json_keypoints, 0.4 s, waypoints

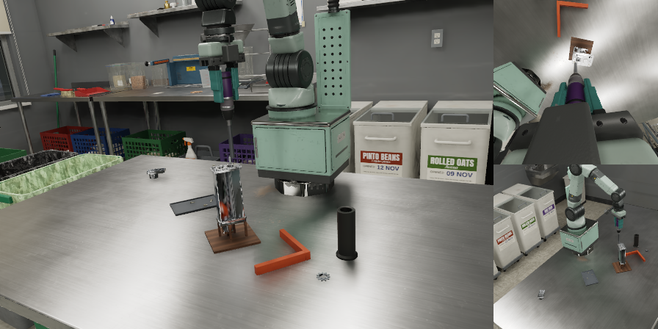R 376 -24 360, 0 0 -100, 92 -38 0, 32. Camera 1164 505 480, -81 -50 -29, -50 86 -9
{"arm": {"points": [375.9, -23.8, 479.7, 352.2, -13.7, 359.7, 399.8, -33.4, 359.7]}}

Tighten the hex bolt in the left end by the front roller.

{"arm": {"points": [403.4, -51.8, 482.4, 394.2, -47.9, 362.4, 412.7, -55.5, 362.4]}}
